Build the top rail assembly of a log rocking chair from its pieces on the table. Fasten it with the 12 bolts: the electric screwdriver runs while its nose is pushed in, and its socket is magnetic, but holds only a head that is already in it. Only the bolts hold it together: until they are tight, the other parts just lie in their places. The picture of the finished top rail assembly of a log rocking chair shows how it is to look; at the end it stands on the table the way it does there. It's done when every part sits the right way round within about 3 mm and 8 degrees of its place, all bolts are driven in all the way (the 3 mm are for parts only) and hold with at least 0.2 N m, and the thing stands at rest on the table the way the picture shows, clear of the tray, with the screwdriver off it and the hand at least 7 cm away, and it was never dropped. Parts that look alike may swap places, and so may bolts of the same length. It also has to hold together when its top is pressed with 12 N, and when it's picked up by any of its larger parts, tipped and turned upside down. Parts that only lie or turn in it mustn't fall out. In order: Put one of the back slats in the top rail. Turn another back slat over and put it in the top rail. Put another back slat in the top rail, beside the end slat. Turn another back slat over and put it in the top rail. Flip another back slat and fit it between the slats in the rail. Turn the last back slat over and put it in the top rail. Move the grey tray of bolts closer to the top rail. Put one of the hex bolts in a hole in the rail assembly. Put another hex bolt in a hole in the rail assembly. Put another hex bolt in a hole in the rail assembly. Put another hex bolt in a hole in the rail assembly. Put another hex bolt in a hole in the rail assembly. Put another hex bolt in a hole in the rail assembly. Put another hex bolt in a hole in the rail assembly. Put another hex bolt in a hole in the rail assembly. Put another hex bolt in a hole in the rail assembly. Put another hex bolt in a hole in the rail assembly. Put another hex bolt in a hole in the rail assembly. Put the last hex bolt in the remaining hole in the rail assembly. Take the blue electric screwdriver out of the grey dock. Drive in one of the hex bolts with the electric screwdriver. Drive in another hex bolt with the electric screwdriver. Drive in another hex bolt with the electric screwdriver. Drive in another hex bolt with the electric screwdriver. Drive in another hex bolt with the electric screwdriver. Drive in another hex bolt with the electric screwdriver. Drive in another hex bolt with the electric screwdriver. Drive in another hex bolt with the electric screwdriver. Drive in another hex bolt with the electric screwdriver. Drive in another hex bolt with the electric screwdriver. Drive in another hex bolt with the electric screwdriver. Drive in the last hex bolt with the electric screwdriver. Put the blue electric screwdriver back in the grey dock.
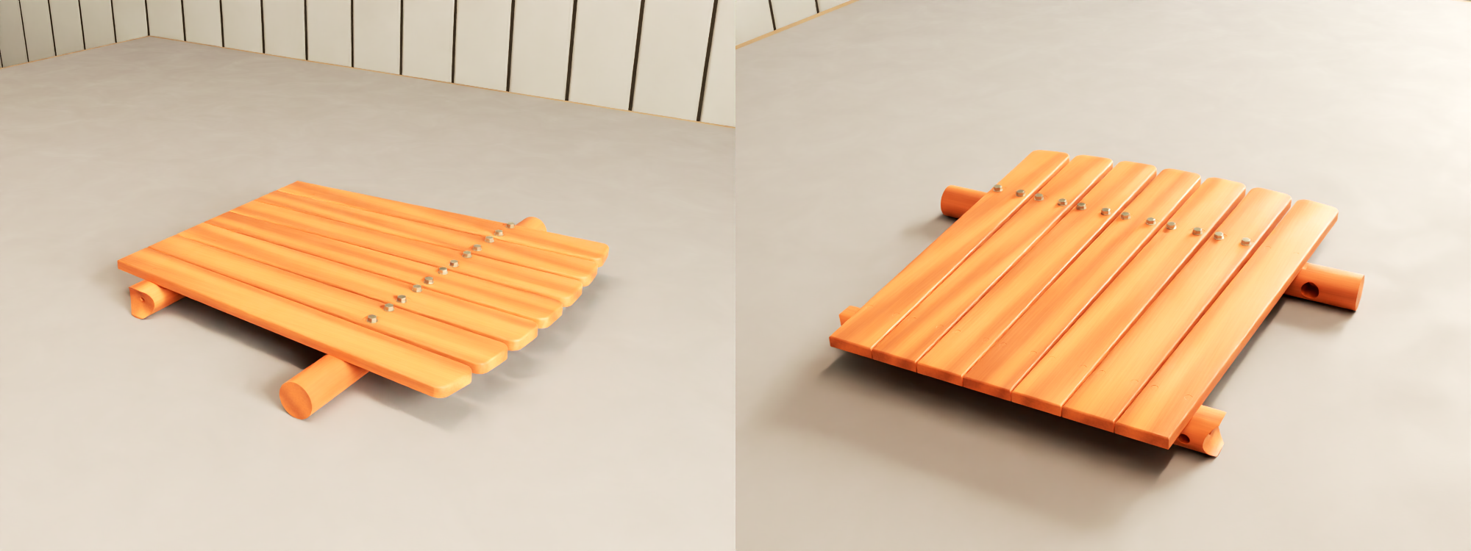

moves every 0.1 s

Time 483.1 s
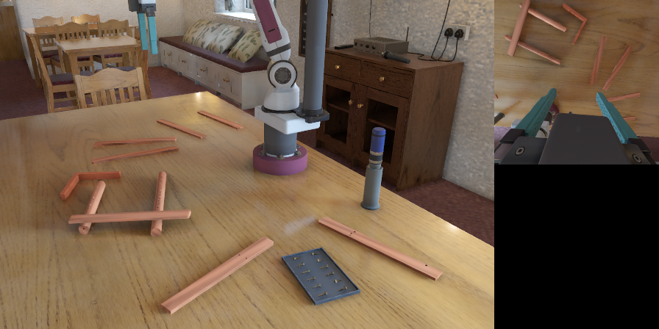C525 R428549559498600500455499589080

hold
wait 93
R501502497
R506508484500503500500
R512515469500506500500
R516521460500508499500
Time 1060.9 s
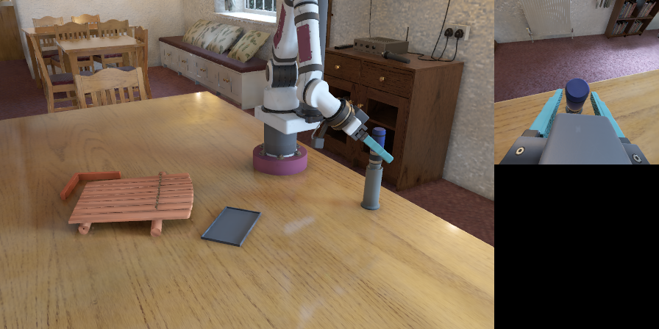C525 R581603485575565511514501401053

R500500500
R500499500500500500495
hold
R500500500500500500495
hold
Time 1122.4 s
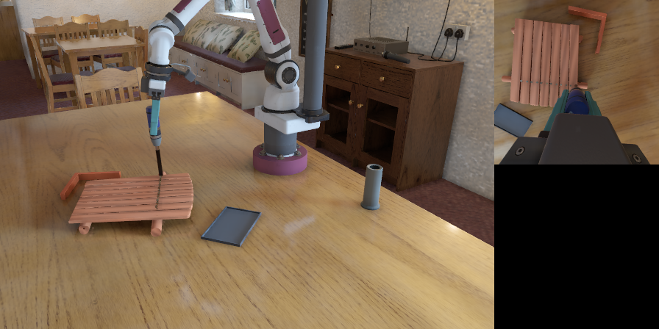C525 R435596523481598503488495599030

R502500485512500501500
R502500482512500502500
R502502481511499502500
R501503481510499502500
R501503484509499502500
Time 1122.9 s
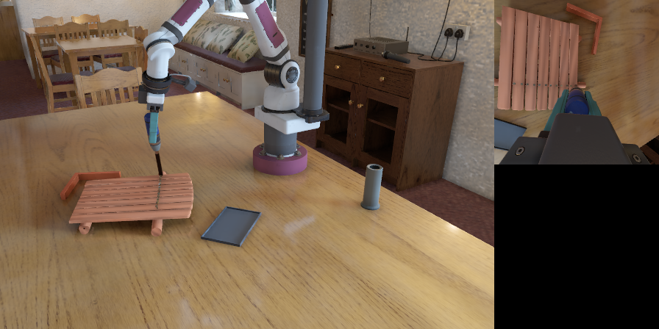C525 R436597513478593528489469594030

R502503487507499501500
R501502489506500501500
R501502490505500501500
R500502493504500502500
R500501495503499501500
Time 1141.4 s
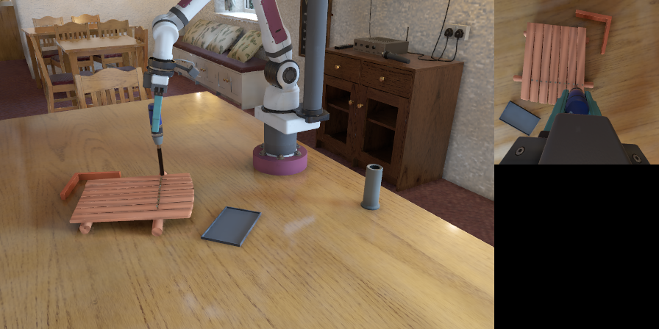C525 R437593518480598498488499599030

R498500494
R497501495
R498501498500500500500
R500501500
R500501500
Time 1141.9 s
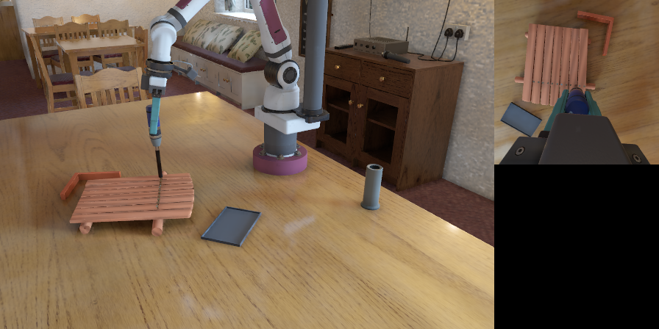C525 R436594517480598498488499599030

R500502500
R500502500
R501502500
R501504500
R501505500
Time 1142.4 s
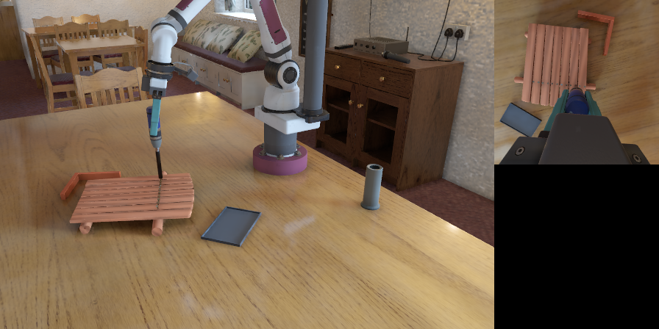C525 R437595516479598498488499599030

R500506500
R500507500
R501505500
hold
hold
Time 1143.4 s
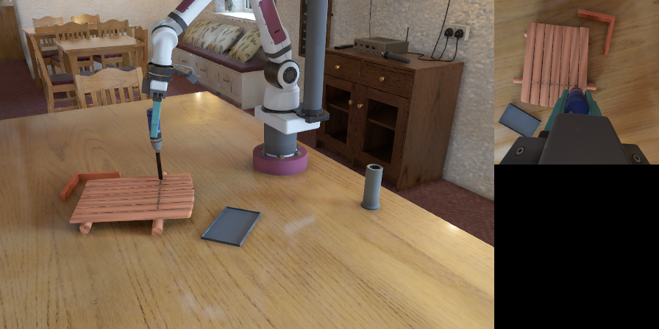C525 R437596516479598498488499599030

R501504501
hold
hold
R500504500
hold
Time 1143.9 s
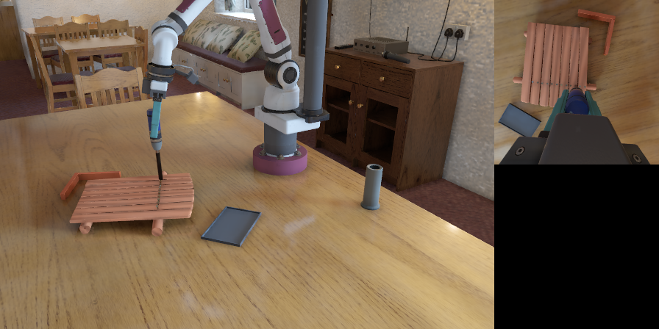C525 R437596516479598498488500599030

hold
hold
hold
R501504501
hold
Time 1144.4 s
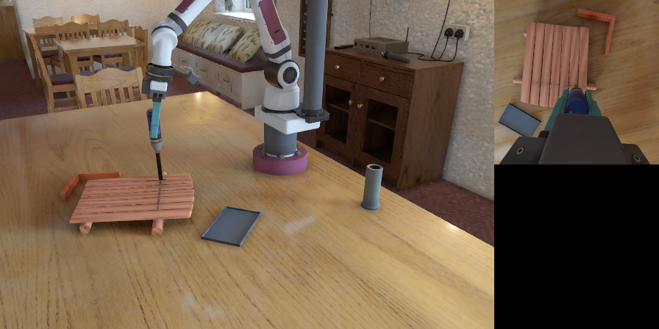C525 R437596516479598498488499599030

hold
hold
hold
hold
hold
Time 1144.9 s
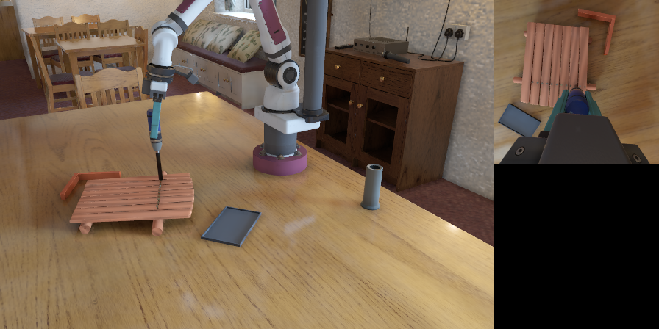C525 R437596516479598498488500599030

hold
hold
R501504501
hold
hold
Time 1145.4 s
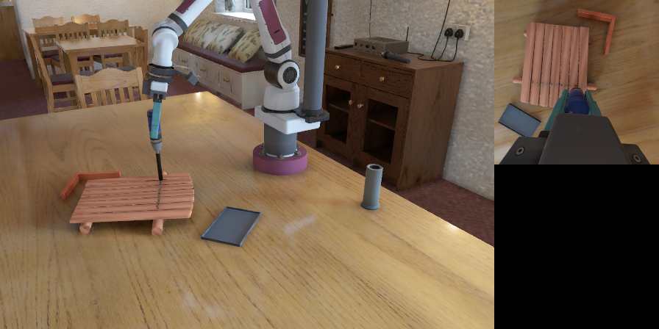C525 R437596517479598498488500599030

R501504500
hold
hold
hold
R501504500
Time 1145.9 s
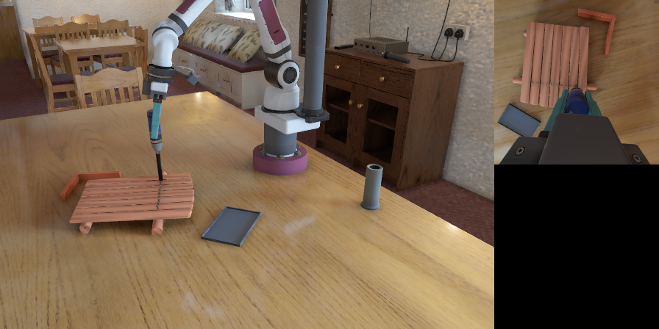C525 R437597516479598498488499599030

hold
R501504501
R500504501
hold
hold
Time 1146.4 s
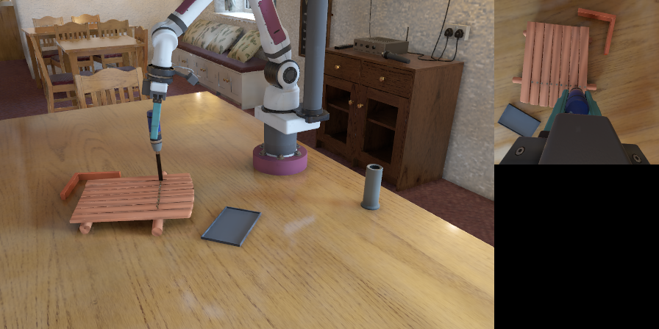C525 R437597516479598498488500599030

hold
hold
hold
hold
hold
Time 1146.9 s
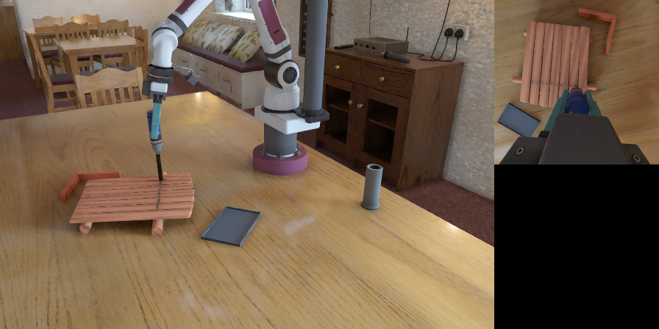C525 R437597516479598498488500599030

hold
hold
hold
hold
hold
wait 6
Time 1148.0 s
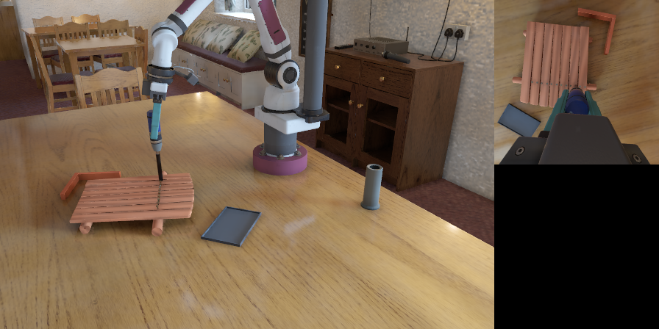C525 R437597516479598498488500599030

hold
hold
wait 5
R500501501
R500499500
R500499500
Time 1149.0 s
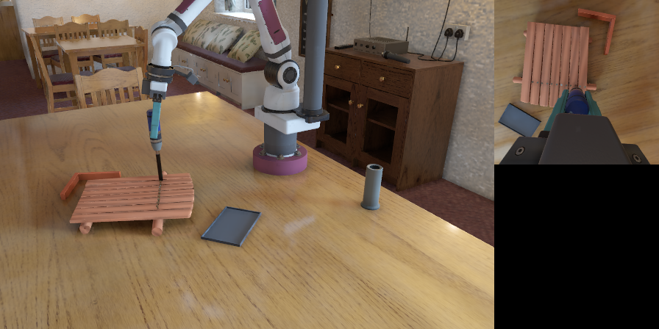C525 R436596516479598498488500599030

R501500496504500500500
R501500491507500501500
R502502485511500501500
R502503481513500501500
R502503480513500502500
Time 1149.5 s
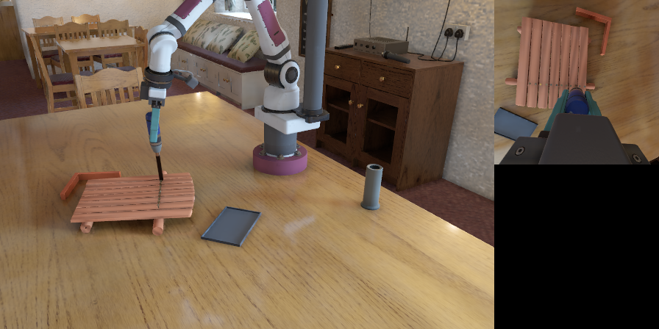C525 R437596510478596516489481598030

R502503481511500502500
R501503483509499502500
R501503486507499502500
R501502488506500502500
R501502490505500501500
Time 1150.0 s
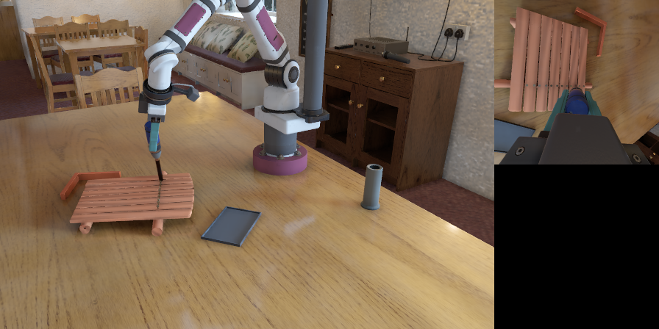C525 R438597502475590536490461591030

R501502493504499501500
R500502495503499501500
R500499498
R500496500499500500500
R499493502497500500500
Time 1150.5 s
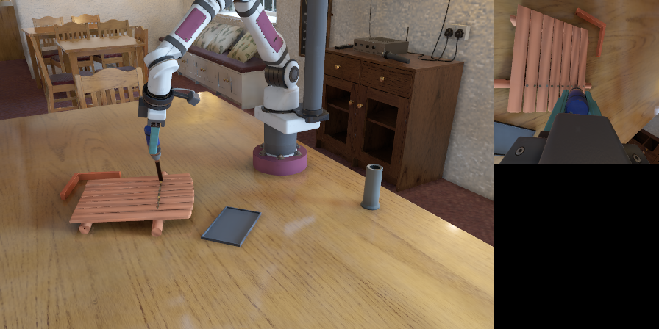C525 R439597500474588539490457590030

R499490504496500500500
R498490510492500499500
R497492516487500498500
R496493519484500497500
R495495519483501497500
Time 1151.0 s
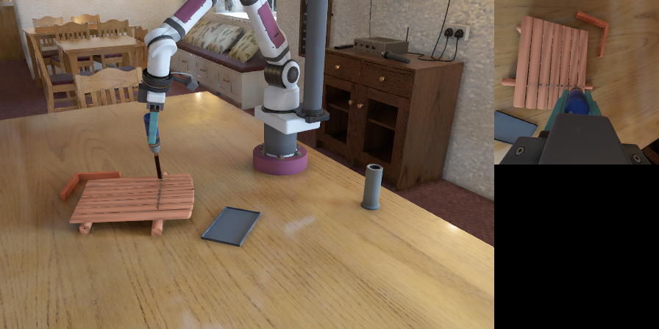C525 R437594507477595522488475596030

R495495519482501498500
R496497520483500498500
R497497514489500499500
hold
hold
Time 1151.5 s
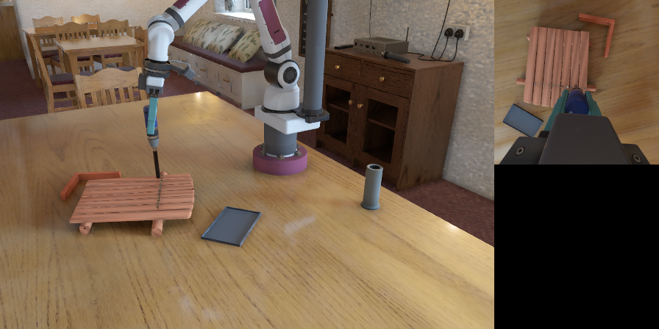C525 R435593515480598498489499599030

hold
hold
hold
hold
hold
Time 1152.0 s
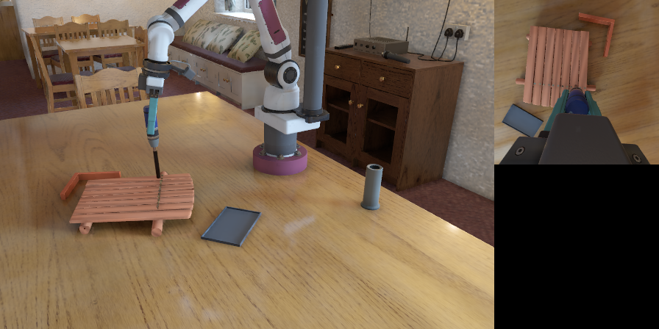C525 R435593515480598499489499599030

hold
hold
hold
hold
hold
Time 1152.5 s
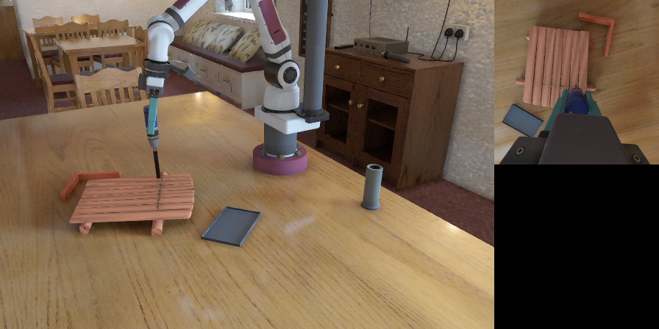C525 R435593515480598499489499599030

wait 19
R500499499
R502499497
R503498495
R503498495
R503499495
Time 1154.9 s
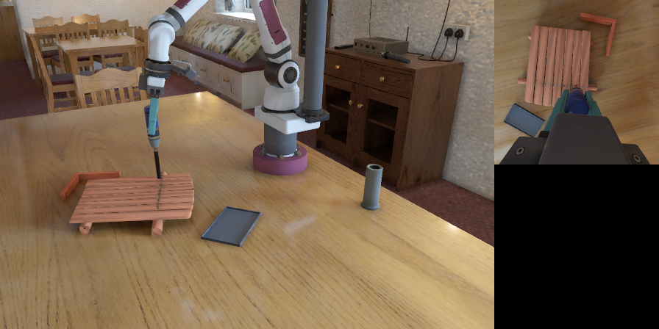C525 R436593513480598499489499599030

R503499495
R503500495
R502500496
R501501498
R500501499
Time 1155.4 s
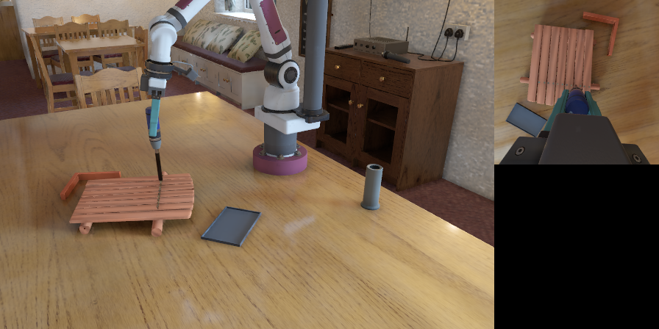C525 R437593511480598499489499599030

R500502499
R500502500
R500501500
R500501500
R500503500
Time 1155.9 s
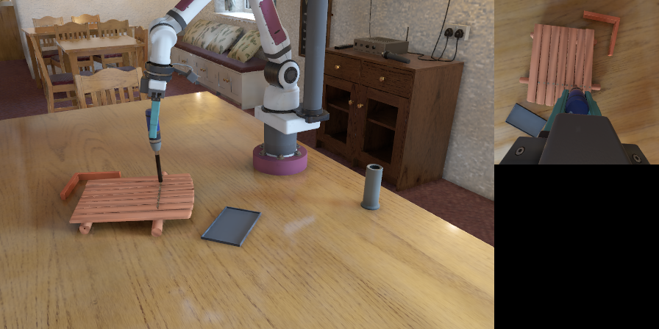C525 R437594511480598499489499599030

R501505500
R501506500
R500505500
R500505500
hold
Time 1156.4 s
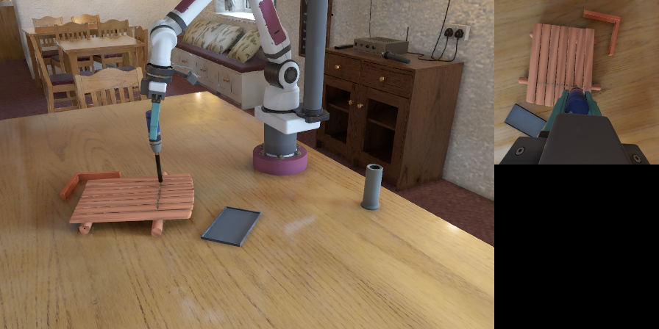C525 R437595511480598499489499599030

hold
hold
R500504500
hold
hold
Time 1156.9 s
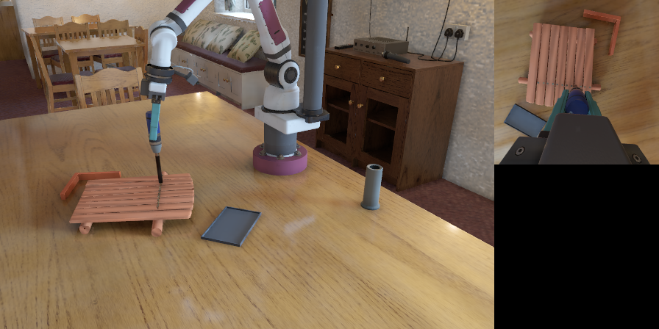C525 R437595511480598499489498599030

hold
hold
R500503500
hold
R500503500
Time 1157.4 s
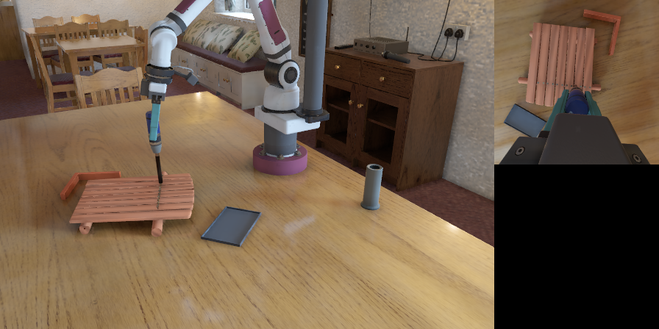C525 R437596511480598499489499599030

hold
R500504500
hold
hold
hold
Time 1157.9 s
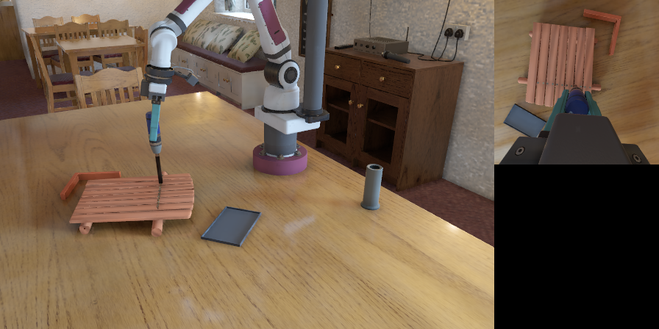C525 R437596511480598499489499599030

hold
hold
R500503501
hold
hold
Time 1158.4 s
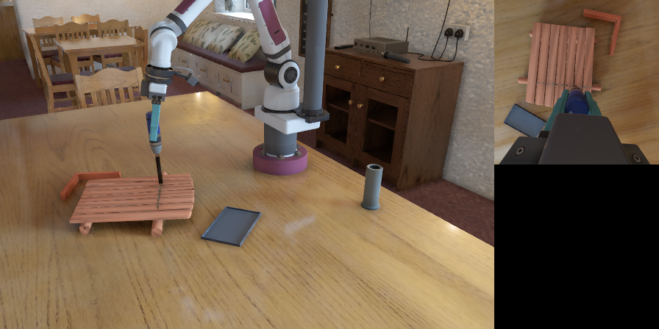C525 R437596511480598499489499599030

R500503500
hold
hold
R500503500
R500504500
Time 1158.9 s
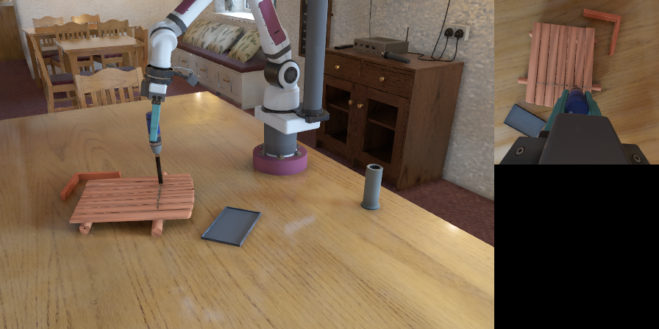C525 R437596511480598499489499599030

hold
hold
hold
hold
hold
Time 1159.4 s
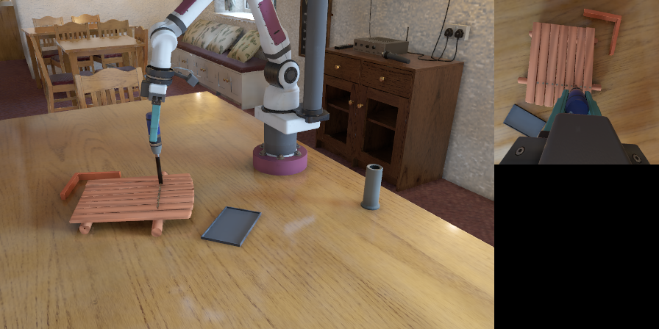C525 R437596511480598499489499599030

R500504500
hold
hold
hold
hold
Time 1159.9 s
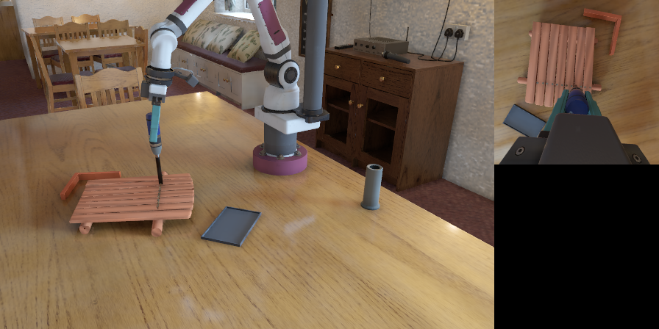C525 R437597511480598499489499599030

hold
R500504501
hold
hold
hold
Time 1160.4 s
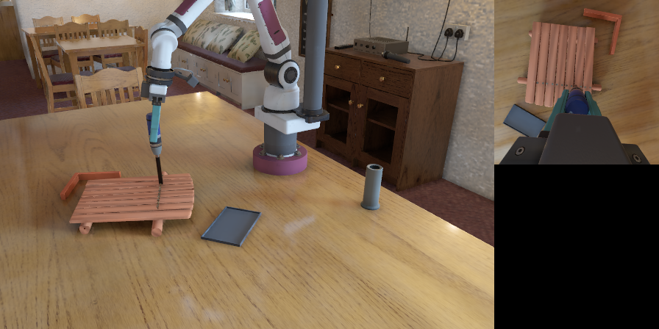C525 R437597511480598499489499599030

hold
hold
hold
hold
hold
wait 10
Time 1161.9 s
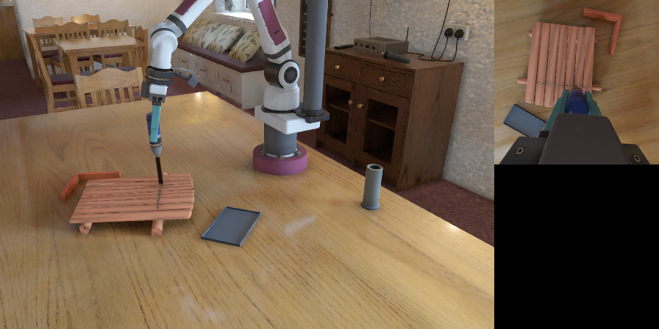C525 R437597511480598499489499599030

hold
hold
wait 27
R500503500
R500500500
R500498500
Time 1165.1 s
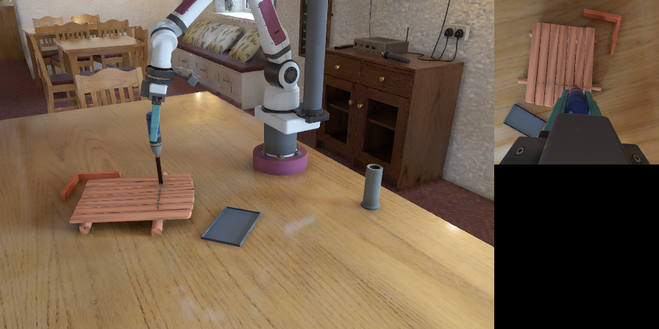C525 R437596511480598499489499599030

R501499496503500500500
R501500490507500501500
R501501484511500501500
R502502481513499501500
R502503480513499502500
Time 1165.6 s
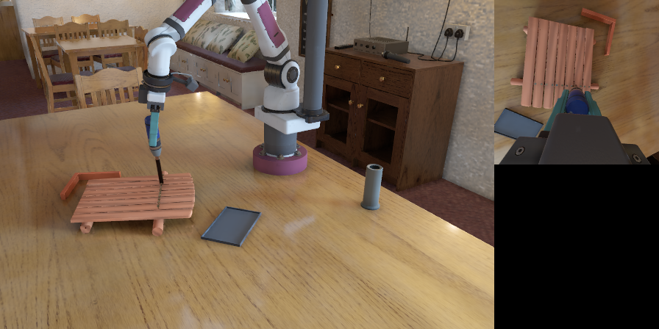C525 R438596504478596520489477597030

R501503481511500503500
R500502484508500502500
R500502487507499502500
R500502489506499502500
R501502491505499502500
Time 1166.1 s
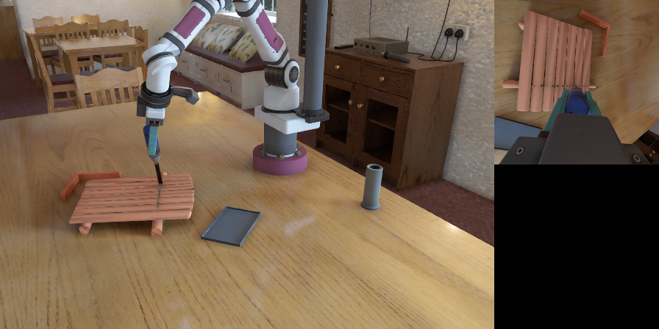C525 R439597496475590537490460591030

R500502493503499501500
R500501495502499501500
R500499498
R500497500
R499493503498500499500
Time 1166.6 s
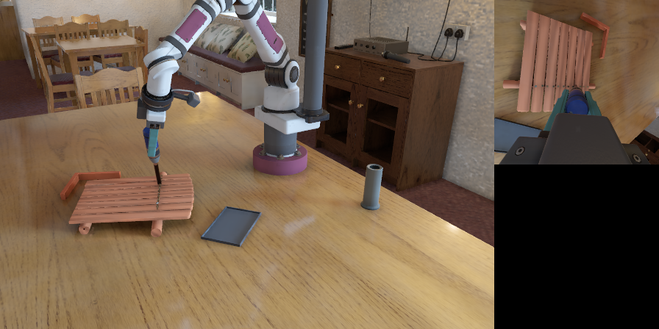C525 R439597495474588538490458590030

R499490505496501499500
R498490511491501499500
R497492517487500498500
R496494520484500497500
R496495521483500497500
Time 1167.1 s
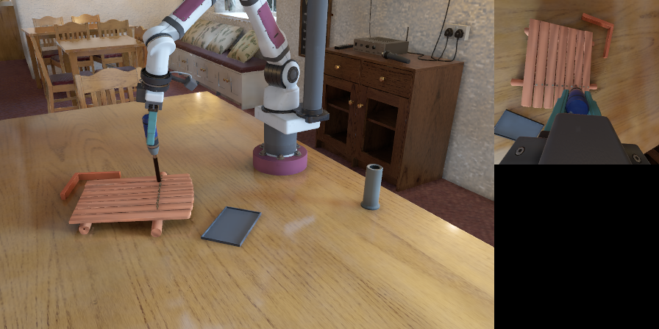C525 R437593503477596517489480597030

R496495521483500498500
R496496520484500498500
R497497513490501499500
R499499505496501500500
R500499501
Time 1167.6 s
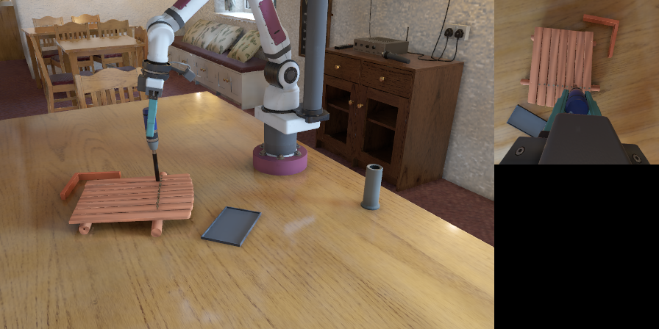C525 R436593511479598498489499599030

R500499500
hold
hold
hold
hold
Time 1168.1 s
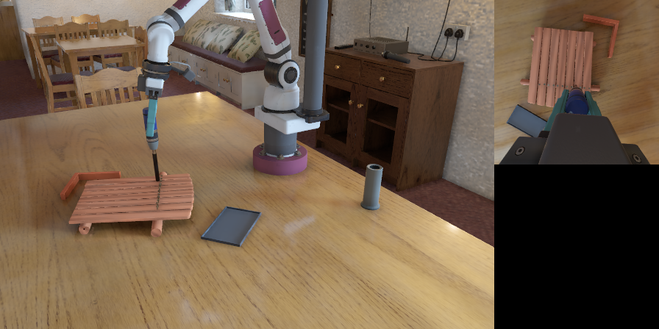C525 R436593511479598498489499599030

hold
hold
hold
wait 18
R501499498
R503499495
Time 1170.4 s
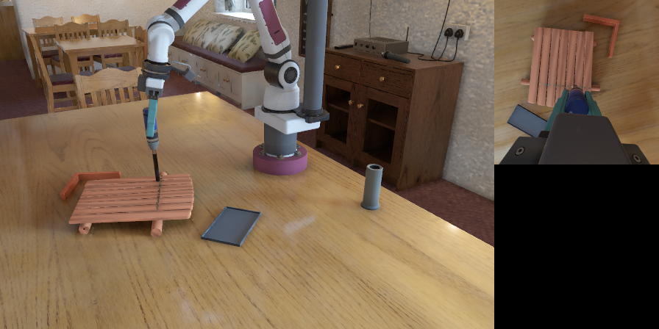C525 R436593510479598499489499599030

R503498494
R503498495
R503499495
R503500495
R502501497
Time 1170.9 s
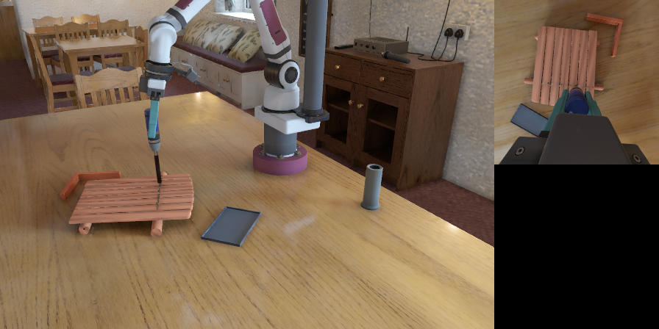C525 R437593507479598499489499599030

R501501499
R500501500
R500502500
R500502500
R500501500
